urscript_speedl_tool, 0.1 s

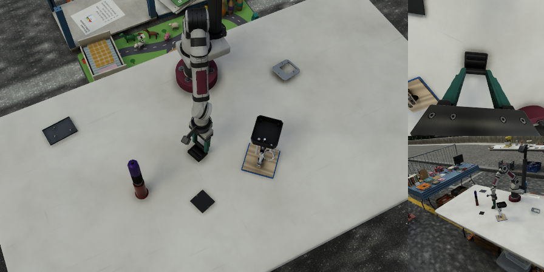R -22 1474 819, -3 100 4, -72 -4 70, 48. Camera 1519, -1 87 50, 100 1 0

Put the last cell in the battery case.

speedl(in_tool([0.006, -0.013, 0.036, 0.00, 0.00, 0.00]), a=5)
rq_move(135)
